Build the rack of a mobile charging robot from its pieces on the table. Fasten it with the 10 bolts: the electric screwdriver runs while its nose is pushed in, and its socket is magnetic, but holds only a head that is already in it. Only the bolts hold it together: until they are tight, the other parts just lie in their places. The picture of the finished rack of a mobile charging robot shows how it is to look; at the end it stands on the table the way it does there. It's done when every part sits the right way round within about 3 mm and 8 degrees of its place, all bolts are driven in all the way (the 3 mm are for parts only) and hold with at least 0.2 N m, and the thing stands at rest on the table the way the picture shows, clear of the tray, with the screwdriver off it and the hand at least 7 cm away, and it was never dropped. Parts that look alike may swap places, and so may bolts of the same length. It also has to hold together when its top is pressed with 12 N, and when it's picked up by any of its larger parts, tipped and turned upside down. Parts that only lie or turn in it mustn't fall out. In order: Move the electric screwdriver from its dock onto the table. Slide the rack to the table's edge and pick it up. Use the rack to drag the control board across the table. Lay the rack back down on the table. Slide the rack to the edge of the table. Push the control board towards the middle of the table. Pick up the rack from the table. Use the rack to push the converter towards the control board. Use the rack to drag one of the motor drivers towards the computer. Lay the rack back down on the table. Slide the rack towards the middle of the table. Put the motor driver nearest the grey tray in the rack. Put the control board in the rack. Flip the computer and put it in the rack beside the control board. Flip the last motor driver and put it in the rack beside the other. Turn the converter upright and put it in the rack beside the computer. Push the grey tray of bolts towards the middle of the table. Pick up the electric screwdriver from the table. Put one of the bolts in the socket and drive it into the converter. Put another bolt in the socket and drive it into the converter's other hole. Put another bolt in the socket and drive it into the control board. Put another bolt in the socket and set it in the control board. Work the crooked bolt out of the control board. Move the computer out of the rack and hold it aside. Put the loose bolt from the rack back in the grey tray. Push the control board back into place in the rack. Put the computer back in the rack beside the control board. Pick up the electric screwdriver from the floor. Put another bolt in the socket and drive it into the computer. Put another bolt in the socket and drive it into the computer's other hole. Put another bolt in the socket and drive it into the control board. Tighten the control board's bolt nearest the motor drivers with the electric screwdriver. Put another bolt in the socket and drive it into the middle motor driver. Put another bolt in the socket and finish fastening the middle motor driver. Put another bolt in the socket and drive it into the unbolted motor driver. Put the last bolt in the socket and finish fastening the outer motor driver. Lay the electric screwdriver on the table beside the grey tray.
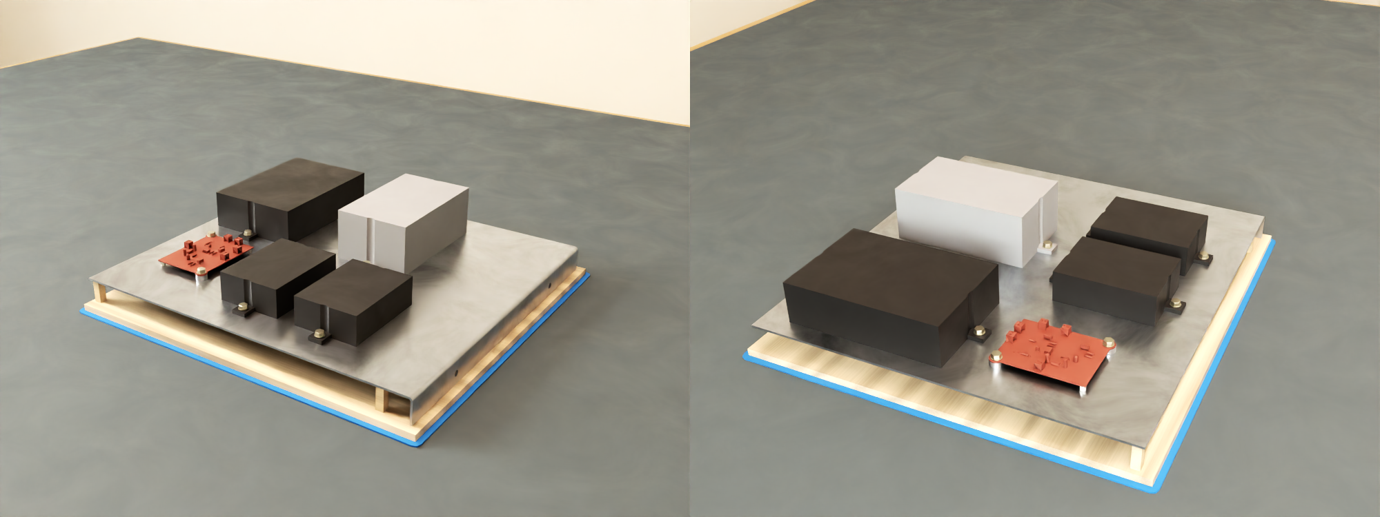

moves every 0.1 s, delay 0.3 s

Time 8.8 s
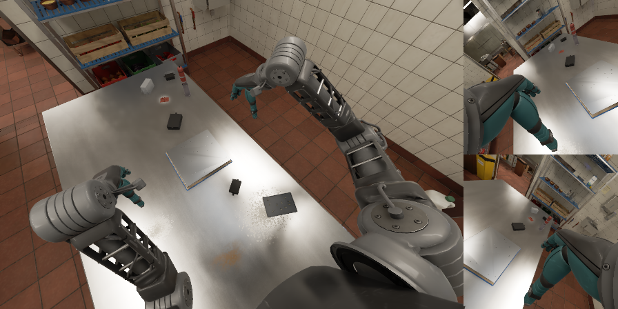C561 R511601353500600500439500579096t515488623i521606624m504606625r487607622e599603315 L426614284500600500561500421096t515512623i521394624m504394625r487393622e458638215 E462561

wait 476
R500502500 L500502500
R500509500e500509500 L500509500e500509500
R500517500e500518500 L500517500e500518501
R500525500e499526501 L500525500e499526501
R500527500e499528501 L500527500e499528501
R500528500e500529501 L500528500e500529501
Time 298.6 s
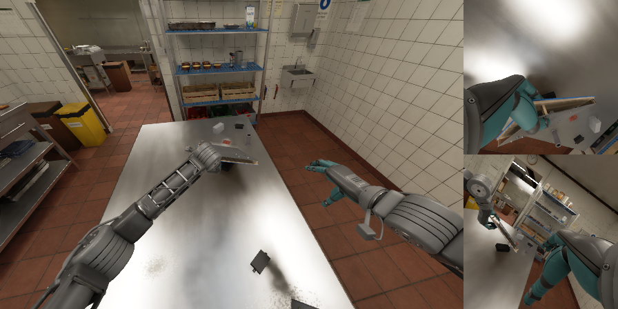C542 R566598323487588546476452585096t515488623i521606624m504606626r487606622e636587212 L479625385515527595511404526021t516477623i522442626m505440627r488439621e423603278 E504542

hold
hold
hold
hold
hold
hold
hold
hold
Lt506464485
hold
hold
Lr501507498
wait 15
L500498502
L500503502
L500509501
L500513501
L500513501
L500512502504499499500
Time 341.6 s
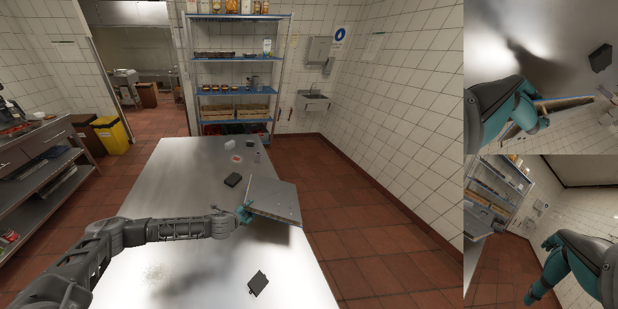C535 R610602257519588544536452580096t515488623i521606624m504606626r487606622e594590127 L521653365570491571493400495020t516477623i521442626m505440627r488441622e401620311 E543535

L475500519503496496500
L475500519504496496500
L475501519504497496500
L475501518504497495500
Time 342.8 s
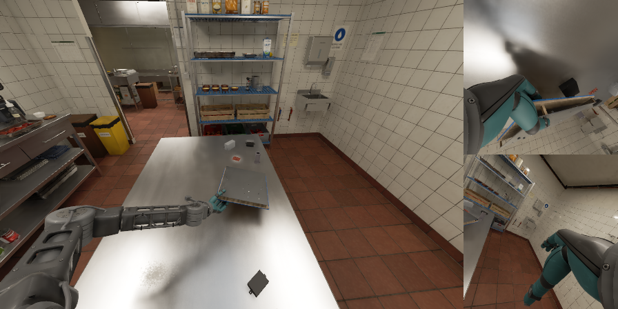C535 R611602257519588544536452580096t515488623i521606624m504606626r487606622e594590127 L489658385561489579492401492020t516477623i521442626m505440627r487440622e385604310 E543535

L477500519503497495500e494500495
L477500519503497496500r500506498e495501495
L477500519504496496500e496502495
L478500519504496496500e496503495
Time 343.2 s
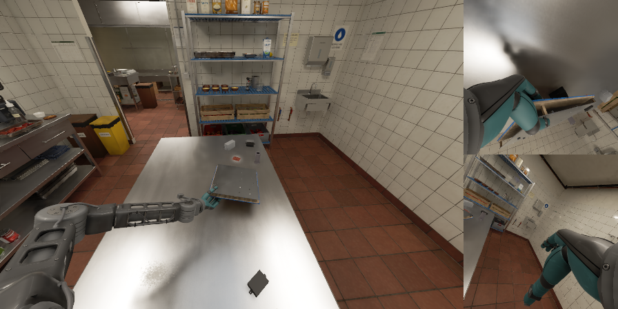C535 R612600257519588544536452580096t515488623i521606624m504606626r487606622e595589127 L480658392557488581492401491020t516477623i521442626m505440627r488440621e384599309 E543535

L478500519504497496500e496505495
L477500519504497496500e496506494
L477500519504497496500e496508494
L478501519504497496500e497511493
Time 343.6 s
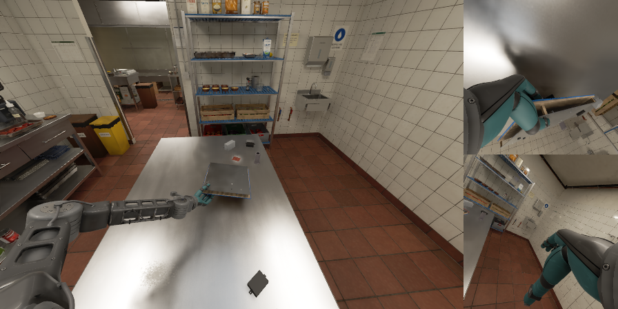C535 R612601257519588544536452580096t515488623i521606624m504606626r487607622e595589127 L469660398553488584492401491020t516477623i521442626m505440627r487440622e382596309 E543535

L478501519504497496500e497513493
L479500520505497496500e498514493
L479501521505497496500r501507497e498517493
L479500520504497497500e498518492
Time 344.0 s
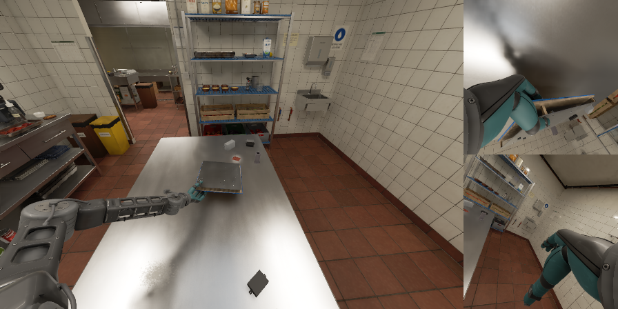C535 R610602257519588544536452580096t515488623i521606624m504606626r487606622e593590127 L456662405550487586492401490020t516477623i521442626m505440627r487440622e379595308 E543535

L480500520504497497500e499519492
L481499522504496496500r501506498e502521493
L490498525504497496500t506464485e506520498
L502494527503499497500e512515505
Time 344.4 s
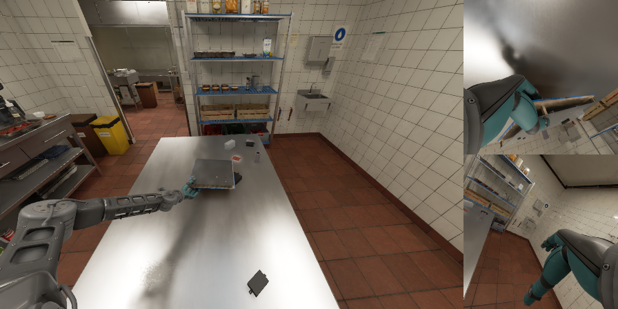C535 R610601257519588544536452580096t515488623i521606624m504606626r487606622e594590127 L445663412546486588492401489020t516477623i521442626m505440627r487440621e378595308 E543535

L513491528502501498500e516510511
L520487528502502499500e519507513
L524485528502502498500e521508513
L527482528502501498500e523507514
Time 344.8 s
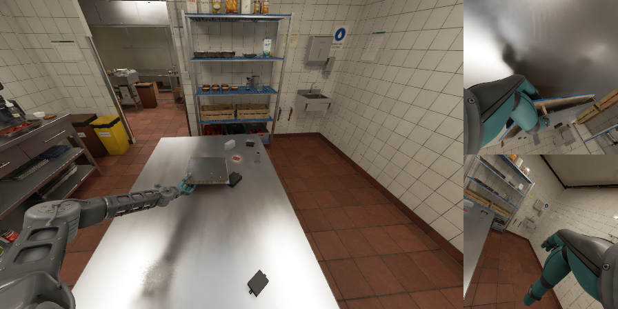C535 R610602257519588544536452580096t515488623i521606624m504606626r487606622e594590127 L438665420542487590493401489021t516476623i521442626m505440627r488440622e381597309 E543535

L530481529502500498500m500515494e525507515
L533480528502499498500e526508514
L532480526502497498500e525510512
L531482524503497498500e525512510
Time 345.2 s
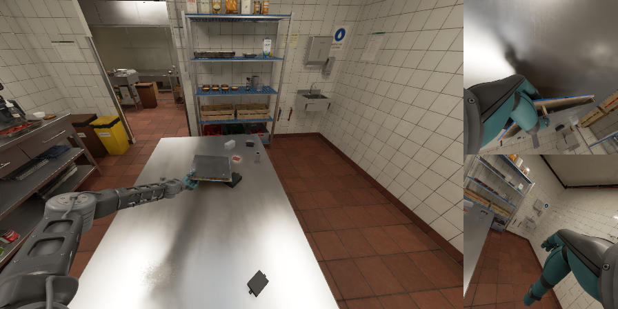C535 R612601257519588544536452580096t515488623i521606624m504606626r487606622e595589127 L446662428544491589496400492021t516476623i521442626m505440627r488440622e390594316 E543535

L529486522502496498500e527514509
L528487520502496498500e529513509
Re500501500 L529489519502495498500e531514508
L529489519502494498500e533513508
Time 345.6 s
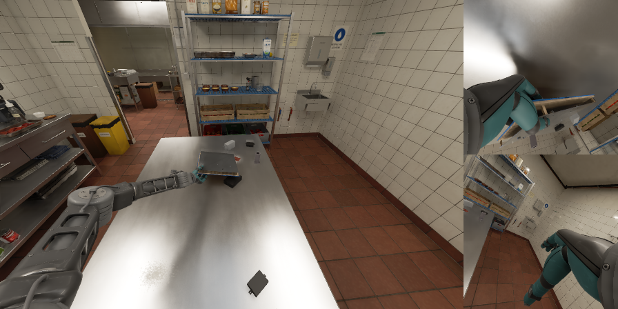C535 R612601257519588544536452580096t515488623i521606624m504606626r487606622e595589127 L458658436541495591499400495021t516476623i521442626m505440627r488440622e400595321 E543535

L529488518502494498500e535510508
L527485518501494499500e537505508
L526484517500495500500e538500509
L523483516499495500500e537497508
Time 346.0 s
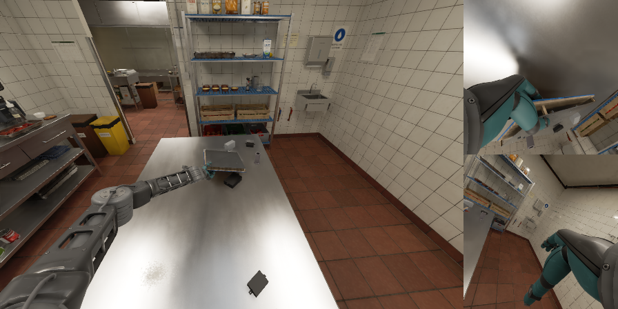C535 R612602257519588544536452580096t515488623i521606624m504606626r487606622e595590127 L469657441535499594501400499021t516476623i521442626m505440627r488440622e412599325 E543535

L519483514500496500500e534497506
Re501502500 L511487510i498526489e522499503
L504493506504499498500e508501502
Li498526488e500503502
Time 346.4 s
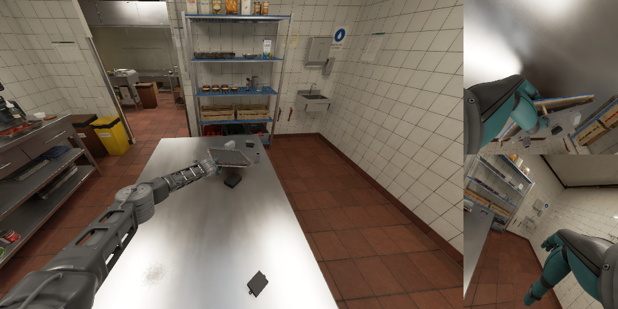C535 R612602257519588544536452580096t515488623i521606624m504606626r487606622e595590127 L480653447528506596504400505021t516476623i521442626m505440627r488440622e428599328 E543535

Lt505464485e498503502
Le498503502
L501496504505500498500e498503502
Le498503502
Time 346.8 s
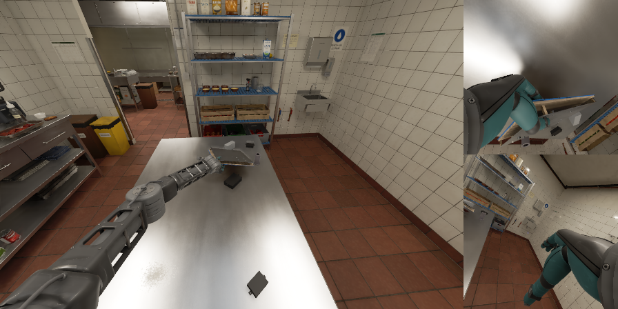C536 R610611254519588544536452580096t515488623i521606624m504606626r487606622e592599124 L481660445526509596505400508021t516476623i522441627m505440628r488440622e432607325 E543535

hold
hold
hold
hold
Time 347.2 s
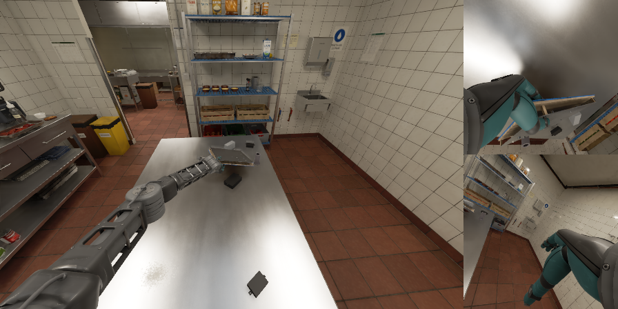C535 R612603257519588544536452580096t515488623i521606624m504606626r487606622e595591127 L483652448526509596506400507021t516476623i521442627m505440627r488440622e434599328 E543535

Lm500516493
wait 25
Lt506464485
hold
hold
hold
hold
hold
hold
hold
hold
hold
hold
hold
hold
hold
hold
hold
hold
hold
hold
Lm500517493
hold
hold
hold
hold
hold
hold
hold
hold
hold
hold
Lr500507497
hold
hold
hold
hold
hold
hold
hold
Lr501506498
hold
hold
hold
hold
hold
Lm499517492
Lt506465485
hold
hold
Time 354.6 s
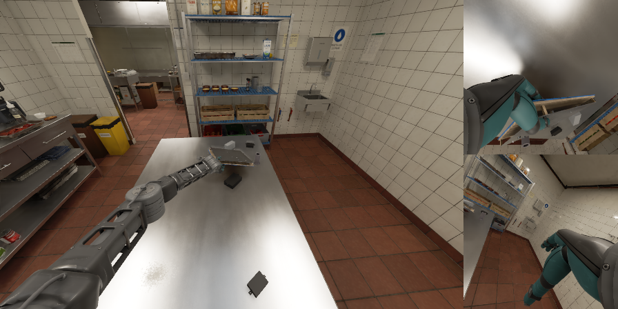C535 R612603257519588544536452580096t515488623i521606624m504606626r487606622e595591127 L483652448526508596506400507021t516476623i521442627m505440627r488440621e434599328 E543535

hold
Lr500506498
L499496504504500498500t506465485
hold
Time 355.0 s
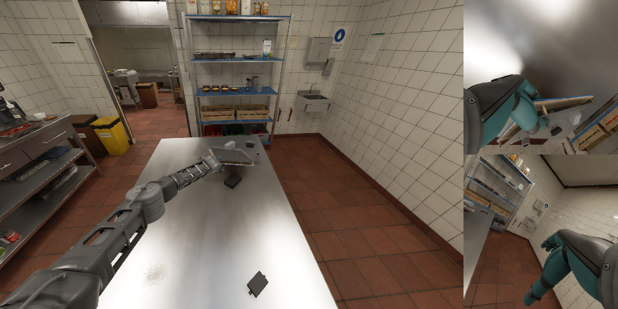C535 R612603257519588544536452580096t515488623i521606624m504606626r487606622e595591127 L483652448526508596506400507021t515476623i521442627m503440627r488440621e434599328 E543535

hold
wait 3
Lt505465485m502518492
L500498504
L501503504505500497500
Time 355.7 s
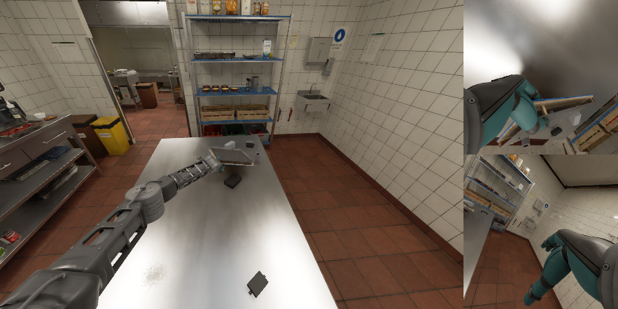C535 R612603257519588544536452580096t515488623i521606624m504606626r487606622e595591127 L482651448526509596506400508021t515476623i521442627m503440627r487440621e434599328 E543535

L501510504m500517492
L501514503506500497500t505465486
L500513502
L500510503504499497500
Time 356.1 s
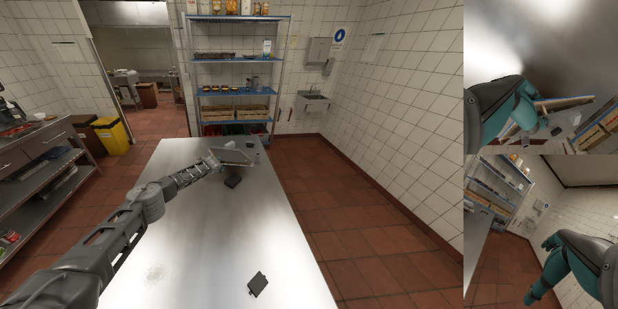C535 R612603257519588544536452580096t515488623i521606624m504606626r487606622e595591127 L482653448526508596506400507021t515476623i521442627m505440627r487440621e434599328 E543535

L499506504502499498500
L496501503502501499500m501518492
L491498502501502500500
L482498498501503500500
